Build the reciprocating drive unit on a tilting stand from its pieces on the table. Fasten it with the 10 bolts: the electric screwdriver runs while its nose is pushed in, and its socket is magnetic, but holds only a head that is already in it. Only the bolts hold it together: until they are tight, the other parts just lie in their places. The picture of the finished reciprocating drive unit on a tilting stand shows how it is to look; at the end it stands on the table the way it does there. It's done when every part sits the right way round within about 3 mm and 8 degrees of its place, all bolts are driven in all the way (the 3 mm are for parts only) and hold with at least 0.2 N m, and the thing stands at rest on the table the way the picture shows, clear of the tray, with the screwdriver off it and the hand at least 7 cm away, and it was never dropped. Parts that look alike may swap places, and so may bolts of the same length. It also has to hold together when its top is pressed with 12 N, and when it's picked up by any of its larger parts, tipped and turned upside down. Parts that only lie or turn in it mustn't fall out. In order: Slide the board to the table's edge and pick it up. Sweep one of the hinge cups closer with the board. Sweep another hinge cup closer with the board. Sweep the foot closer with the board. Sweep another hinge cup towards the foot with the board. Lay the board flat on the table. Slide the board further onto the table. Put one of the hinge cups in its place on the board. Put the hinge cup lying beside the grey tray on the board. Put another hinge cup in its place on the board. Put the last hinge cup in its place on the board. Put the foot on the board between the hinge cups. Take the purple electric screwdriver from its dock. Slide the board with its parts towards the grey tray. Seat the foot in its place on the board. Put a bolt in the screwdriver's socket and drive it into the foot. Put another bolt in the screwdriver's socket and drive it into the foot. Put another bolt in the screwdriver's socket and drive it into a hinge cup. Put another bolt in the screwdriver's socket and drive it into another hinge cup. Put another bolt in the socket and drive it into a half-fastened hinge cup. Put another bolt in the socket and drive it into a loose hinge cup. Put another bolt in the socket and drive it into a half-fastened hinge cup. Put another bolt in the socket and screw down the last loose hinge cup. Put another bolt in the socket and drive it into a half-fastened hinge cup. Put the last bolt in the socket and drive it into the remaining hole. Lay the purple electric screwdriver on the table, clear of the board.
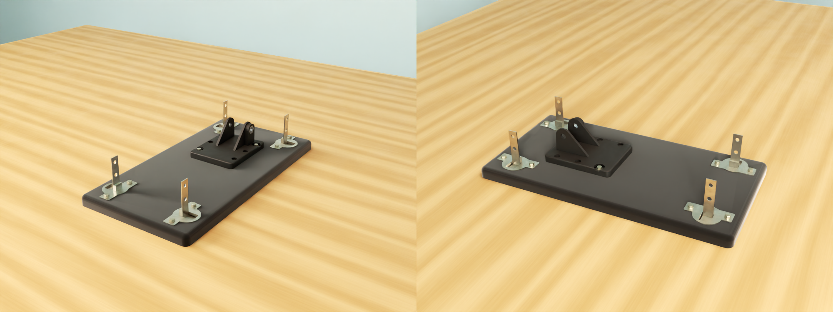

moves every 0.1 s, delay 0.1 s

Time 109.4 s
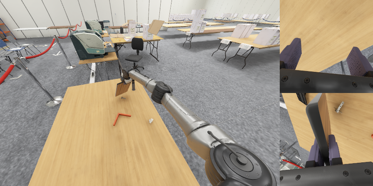C542 R463629428471587540551550430013e530589347 L428652162500600500444500417094e455617086 E444542

R500505501
R500505501
R500504501
R500503501
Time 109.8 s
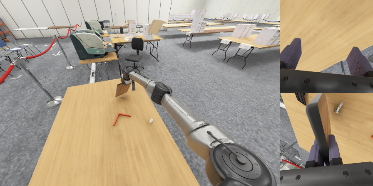C542 R463631428471587540551550430013e530590347 L428652162500600500444500417094e455617086 E444542

R500503501
R499504500
R500504500
R500503501
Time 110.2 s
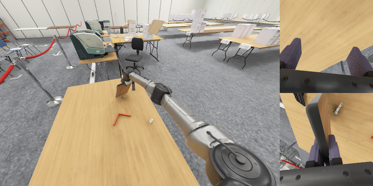C542 R463634428471587540551550430013e530592347 L428652162500600500444500417094e455617086 E444542

hold
R499499501
hold
hold
